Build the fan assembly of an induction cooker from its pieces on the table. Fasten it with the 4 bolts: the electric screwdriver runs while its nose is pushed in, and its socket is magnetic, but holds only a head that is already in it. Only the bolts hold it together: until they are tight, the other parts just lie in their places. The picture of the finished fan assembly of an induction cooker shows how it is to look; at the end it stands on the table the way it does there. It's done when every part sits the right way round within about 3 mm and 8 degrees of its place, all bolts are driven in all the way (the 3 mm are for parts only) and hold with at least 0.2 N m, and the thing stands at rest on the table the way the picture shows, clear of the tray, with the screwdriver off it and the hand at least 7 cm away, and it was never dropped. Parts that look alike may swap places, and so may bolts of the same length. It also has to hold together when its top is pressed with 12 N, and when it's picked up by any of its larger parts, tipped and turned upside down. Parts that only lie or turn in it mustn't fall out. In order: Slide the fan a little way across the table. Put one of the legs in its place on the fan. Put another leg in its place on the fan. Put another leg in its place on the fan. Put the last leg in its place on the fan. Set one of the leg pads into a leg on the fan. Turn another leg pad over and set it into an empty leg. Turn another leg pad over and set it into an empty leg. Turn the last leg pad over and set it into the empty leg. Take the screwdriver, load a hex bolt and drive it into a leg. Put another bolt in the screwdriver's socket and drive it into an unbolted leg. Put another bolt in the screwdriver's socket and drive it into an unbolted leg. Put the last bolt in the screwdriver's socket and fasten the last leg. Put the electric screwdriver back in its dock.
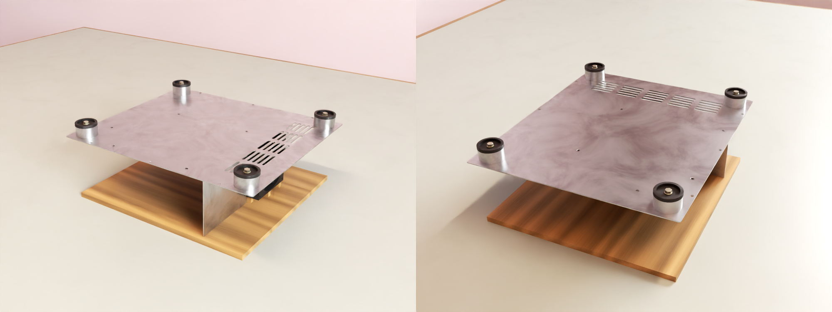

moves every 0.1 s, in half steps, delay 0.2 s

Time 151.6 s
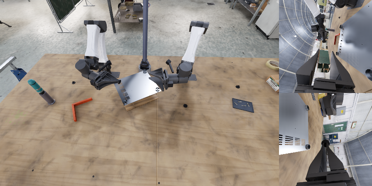C551 R470631375589509456508400496007 L510628385400502499502600499038

R563488525499466490500 L475492497
R559490520499470492500 L480490498
R560492514499476494500 L486492500500500502500
R555494510498482496500 L490496497
R547496507500486496500
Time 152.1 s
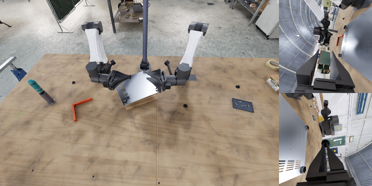C551 R485629381598502482501400497007 L506626384400498501498600501038

R537498504500490498500
R528500501
R520500498
R516500498 L498498498
R514498498 L498498500
